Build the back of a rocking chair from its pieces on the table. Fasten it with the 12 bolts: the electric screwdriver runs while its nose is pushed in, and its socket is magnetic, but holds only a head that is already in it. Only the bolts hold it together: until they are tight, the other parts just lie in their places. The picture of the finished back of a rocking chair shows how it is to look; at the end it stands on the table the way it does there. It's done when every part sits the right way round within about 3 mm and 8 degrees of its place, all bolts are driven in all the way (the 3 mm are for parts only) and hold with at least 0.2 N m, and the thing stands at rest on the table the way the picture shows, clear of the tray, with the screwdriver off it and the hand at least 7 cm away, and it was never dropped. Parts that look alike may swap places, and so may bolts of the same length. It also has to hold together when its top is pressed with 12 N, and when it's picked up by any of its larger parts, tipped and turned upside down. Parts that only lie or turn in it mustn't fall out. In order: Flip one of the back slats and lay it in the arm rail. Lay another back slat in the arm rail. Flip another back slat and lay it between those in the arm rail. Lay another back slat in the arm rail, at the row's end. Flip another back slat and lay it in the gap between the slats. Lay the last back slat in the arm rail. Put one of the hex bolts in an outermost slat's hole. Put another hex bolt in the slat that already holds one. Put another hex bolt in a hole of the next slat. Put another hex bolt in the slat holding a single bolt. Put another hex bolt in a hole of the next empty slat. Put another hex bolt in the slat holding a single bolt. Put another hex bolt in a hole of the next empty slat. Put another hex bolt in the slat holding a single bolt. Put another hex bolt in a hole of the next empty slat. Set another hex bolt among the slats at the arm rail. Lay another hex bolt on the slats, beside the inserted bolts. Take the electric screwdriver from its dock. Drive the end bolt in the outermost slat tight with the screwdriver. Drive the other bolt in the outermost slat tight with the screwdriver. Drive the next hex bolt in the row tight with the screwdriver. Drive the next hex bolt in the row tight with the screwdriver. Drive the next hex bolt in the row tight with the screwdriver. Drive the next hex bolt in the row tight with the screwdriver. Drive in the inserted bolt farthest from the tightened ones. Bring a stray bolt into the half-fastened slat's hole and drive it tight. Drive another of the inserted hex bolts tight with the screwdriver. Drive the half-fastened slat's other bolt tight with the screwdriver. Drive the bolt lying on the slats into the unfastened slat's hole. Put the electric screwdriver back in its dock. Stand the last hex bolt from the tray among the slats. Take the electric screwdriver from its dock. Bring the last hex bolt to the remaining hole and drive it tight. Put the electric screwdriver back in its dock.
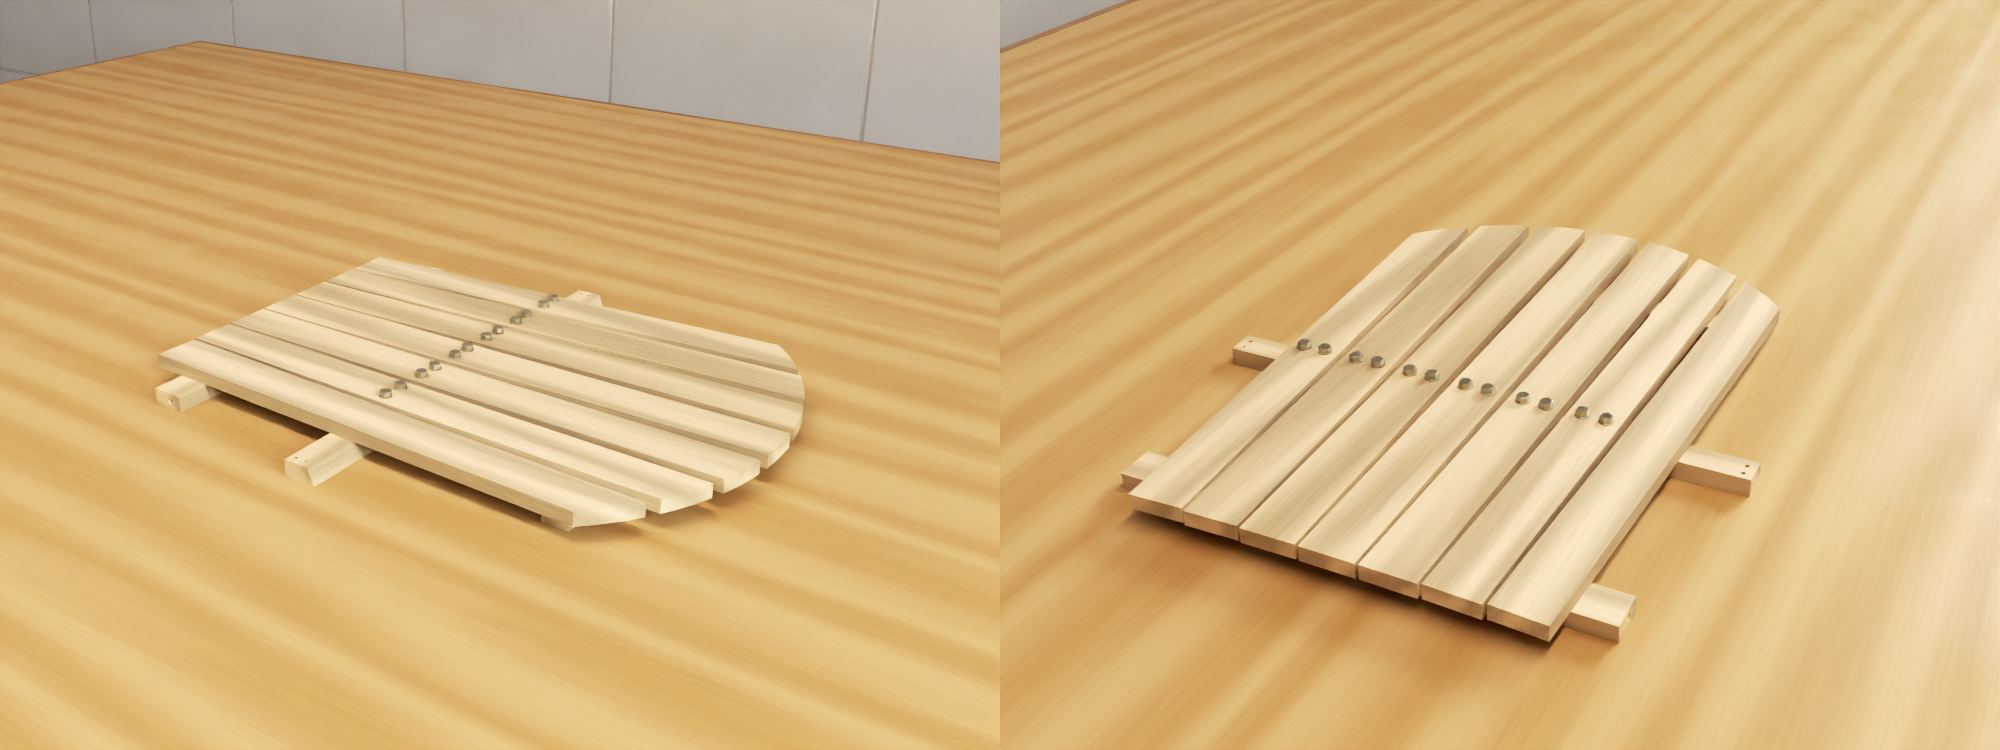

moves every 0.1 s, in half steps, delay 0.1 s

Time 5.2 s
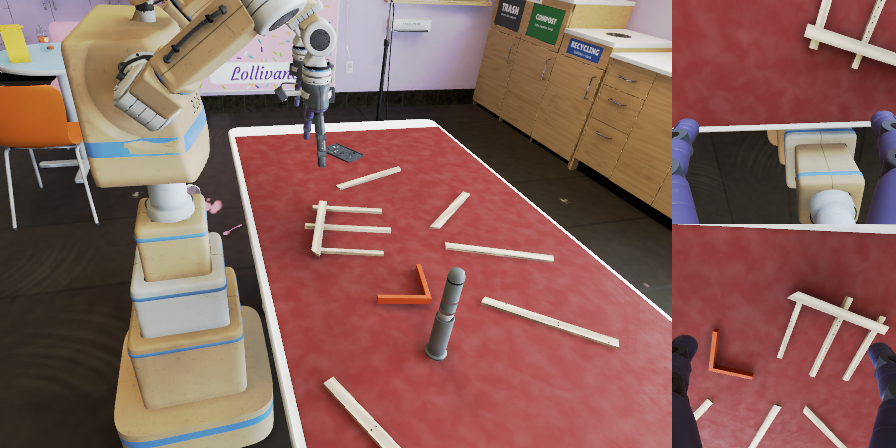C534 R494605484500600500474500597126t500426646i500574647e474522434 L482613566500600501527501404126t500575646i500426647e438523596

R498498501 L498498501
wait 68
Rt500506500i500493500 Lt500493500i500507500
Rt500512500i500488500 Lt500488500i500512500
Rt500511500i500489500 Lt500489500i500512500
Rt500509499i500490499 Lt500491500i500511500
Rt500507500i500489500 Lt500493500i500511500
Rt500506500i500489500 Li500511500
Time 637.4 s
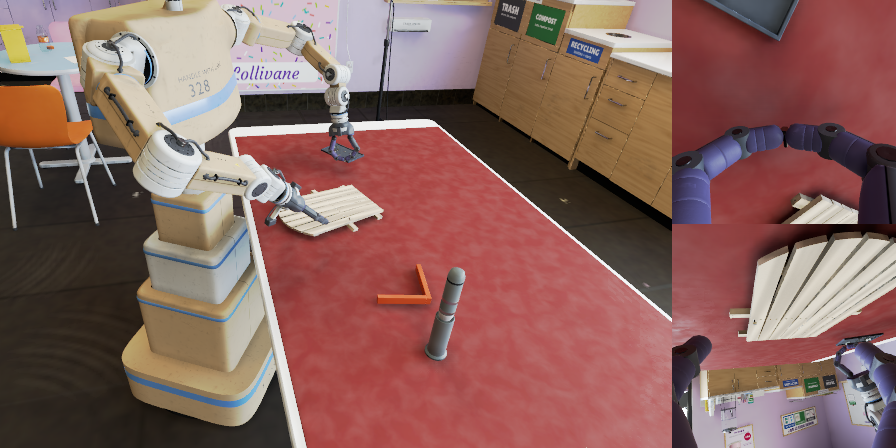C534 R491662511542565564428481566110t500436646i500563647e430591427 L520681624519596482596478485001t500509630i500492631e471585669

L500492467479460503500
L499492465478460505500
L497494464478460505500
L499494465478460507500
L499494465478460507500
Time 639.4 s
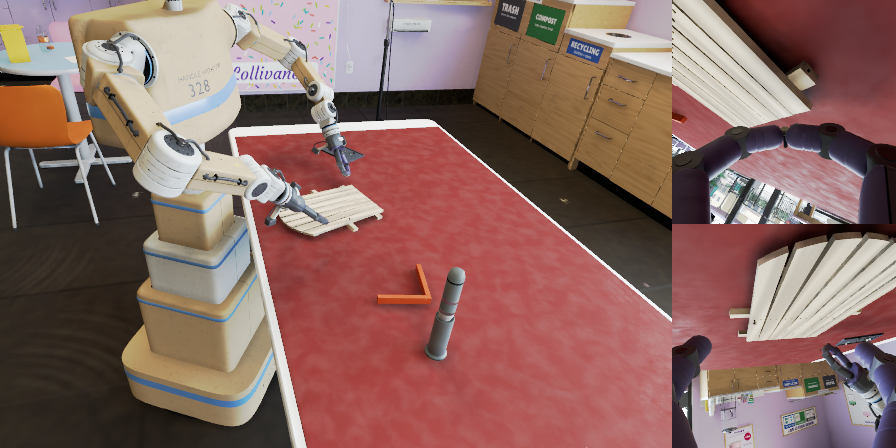C534 R491662511542565564428481566110t500436646i500563647e430591427 L521677587539574445524549584001t500509630i500492631e466599667

L498494467471470517500
L498494467470472519500
L499496465470472521500
L499496465470472519500
L499496465470472521500
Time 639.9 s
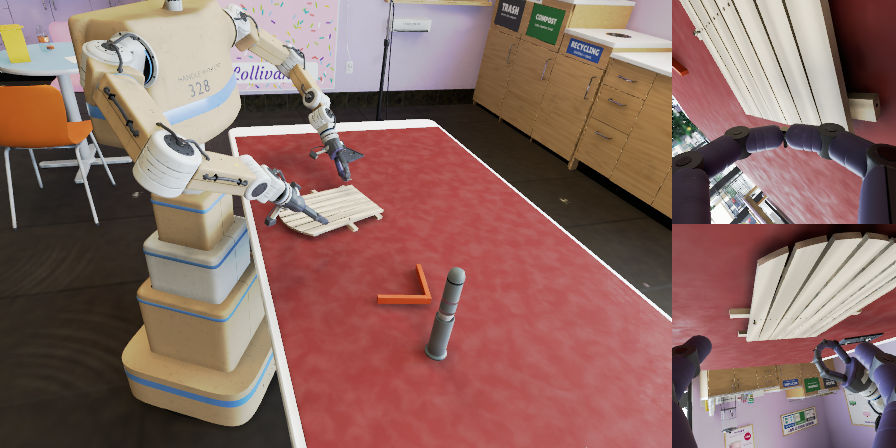C534 R491662511542565564428481566110t500436646i500563647e430591427 L521676578542566438491571569001t500509630i500492631e464605664

L498494467470474521500
L498494467470474521500
L496496466469474523500e497522481
L497496464469476523500
L499494465467478523500
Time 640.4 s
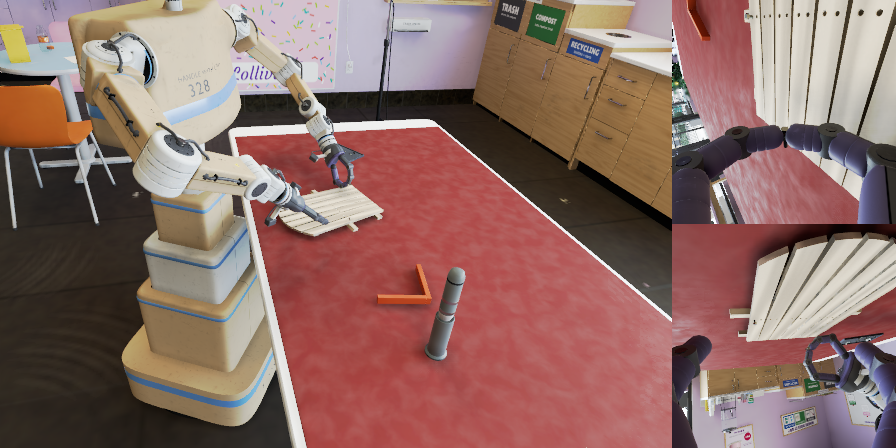C534 R491662511542565564428481566110t500436646i500563647e430591427 L521675569546557432460582541001t500509630i500492631e462611660

L498494467467478523500
L496494466469478525500
L497492464469480525500
L497494464466480527500
L498496467469482525500
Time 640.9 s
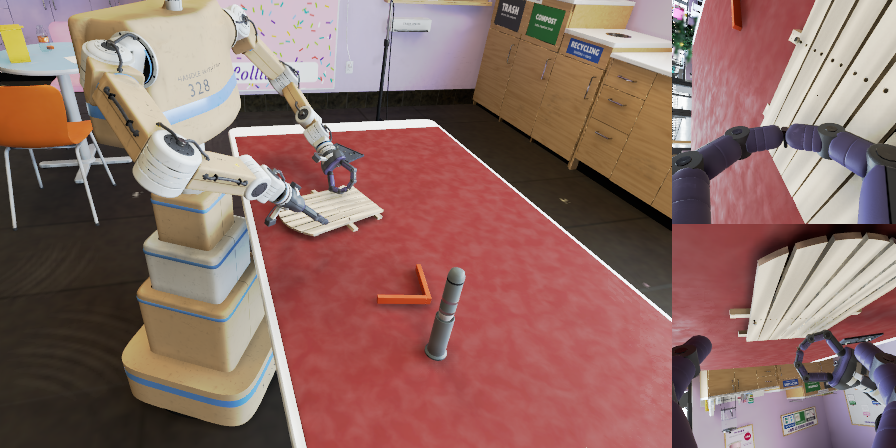C534 R491662511542565564428481566110t500436646i500563647e430591427 L521674559549546426437577507001t500509630i500492631e460618654

L498496467468482527500
L496496466466484527500
L498496467466484527500
L498496467468484527500
L499494465468486529500
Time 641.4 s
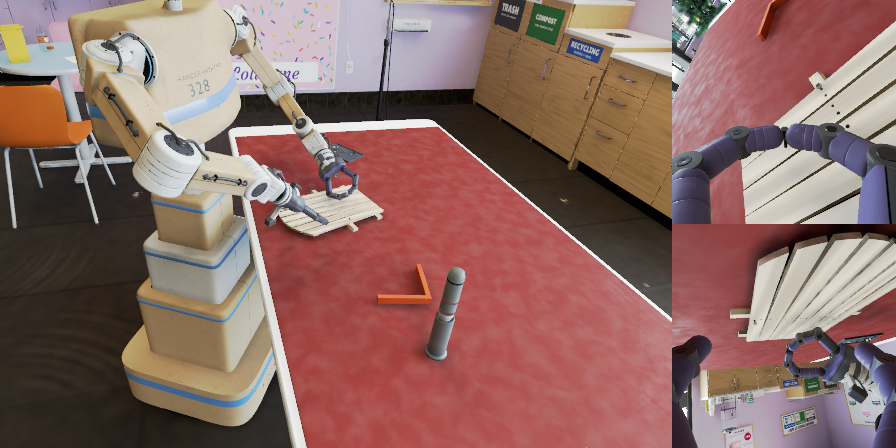C534 R491662511542565564428481566110t500436646i500563647e430591427 L521674550550536421421556475001t500509630i500492631e456625647

L500494467466486529500
L498496467466488529500
L498496468468490527500
L498498468470490528500e497512464
L499500473473492524500
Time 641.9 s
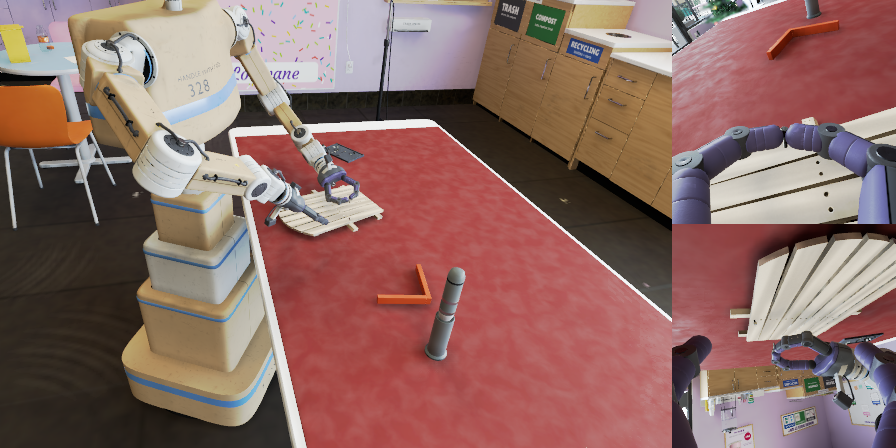C534 R491662511542565564428481566110t500436646i500563647e430591427 L521673540552525418415522453001t500509630i500492631e453631637

L499504479479494519500
L498512485484496513500
L498518493492496506500
L496522499
L498522501
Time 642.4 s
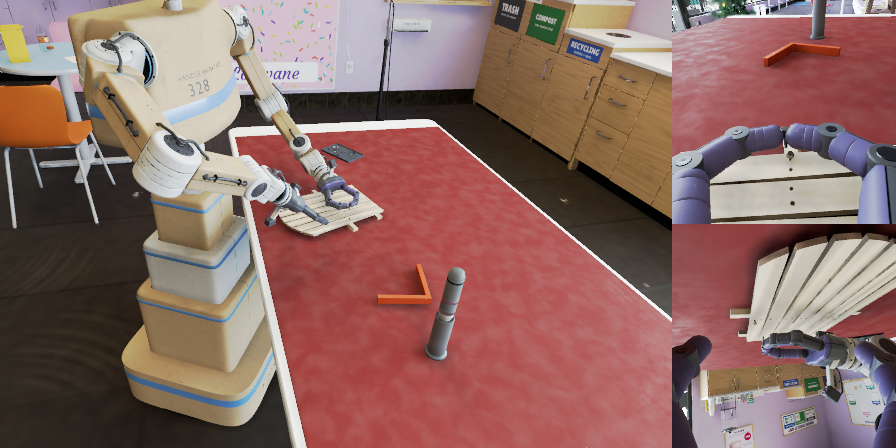C534 R491663511542565564428481566110t500436646i500563647e430591427 L521676535553519417416500446001t500509630i500492631e451634630

L498516500
L500510500
hold
L500500502
L498498501
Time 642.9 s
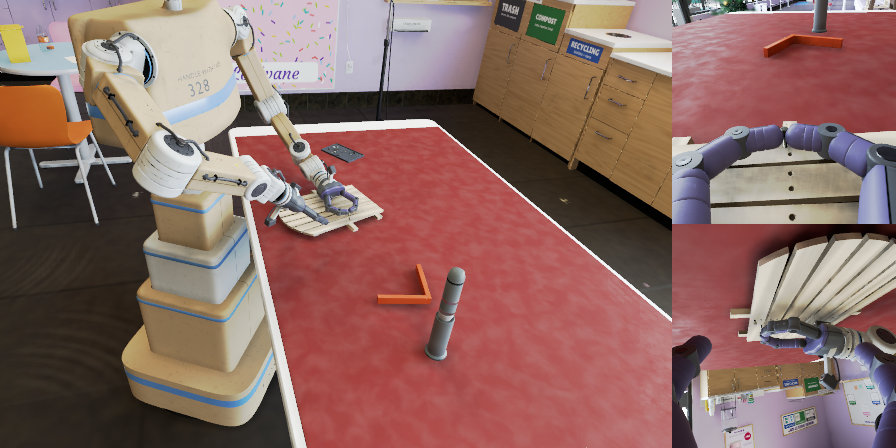C534 R491662511542565564428481566110t500436646i500563647e430591427 L521680535553519417416500446001t500509630i500492631e451634627

hold
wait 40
L498500500
L496504499
L494506499
hold
